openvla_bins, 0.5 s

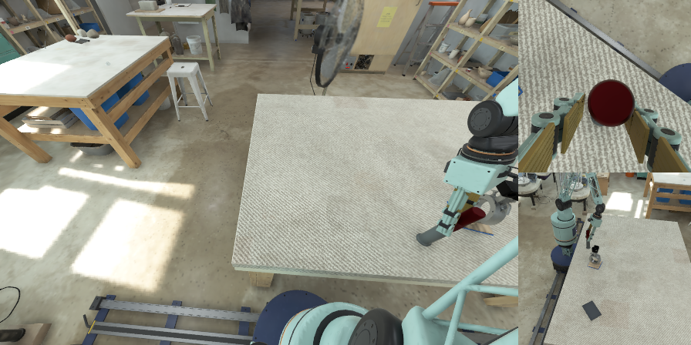R 616 163 578, 17 85 49, -90 34 -27, 56. Base. Head 12 50. Camera 686, 0 -64 -77

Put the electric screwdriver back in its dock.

116 91 123 128 128 128 82 128 128 128 128 128
